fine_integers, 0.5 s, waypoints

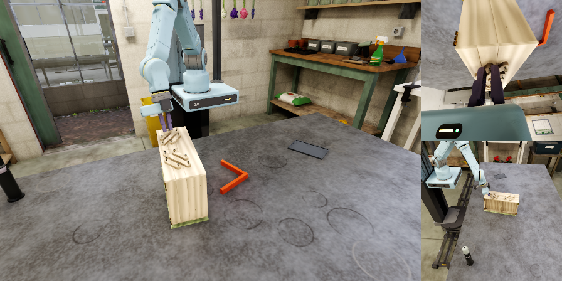R 563 -289 192, 37 5 -93, -8 100 2, 10. Base. Camera 1273 -430 521, -81 34 -48, 40 92 -2
56259,-28918,19172,-1058,27626,488,1008,0,0,0

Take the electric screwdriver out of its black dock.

56244,-28898,21530,-1064,27620,491,1005,4,-8,-1
